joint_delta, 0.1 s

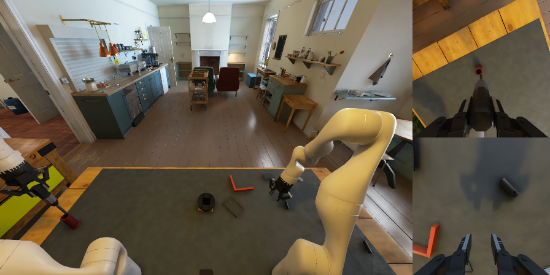R joints -21 29 1 117 -15 43 -27, 400 -405 95, -5 20 -98, -87 -49 -6, 34. L joints -102 49 -96 79 50 102 133, 276 716 329, 0 -1 -100, 90 -43 0, 32. Camera -72 0 843, 82 0 -58, 0 -100 0

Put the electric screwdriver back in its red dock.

R531494570513502468376500 L489523518528521465497468
